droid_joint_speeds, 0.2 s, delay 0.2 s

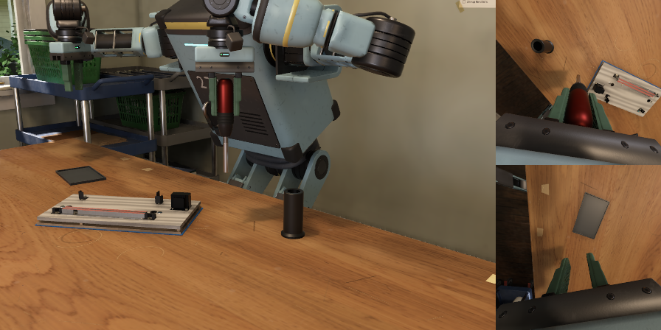R joints 108 66 -60 127 -81 109 -47, 391 -303 239, 0 0 -100, 94 34 0, 30. L joints 116 68 -69 124 -80 106 -78, 404 318 244, 1 0 -100, 71 -71 1, 32. Torso joints 387. Base. Camera 1118 1070 409, -69 -67 -26, -69 72 0

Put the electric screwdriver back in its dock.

[0.00, 0.00, 0.00, 0.00, 0.00, 0.00, 0.00, 0.73, -0.10, 0.65, 0.11, 0.00, 0.02, -0.02, -0.65, 0.79, 0.000, 0.000, 0.000, 0.00]
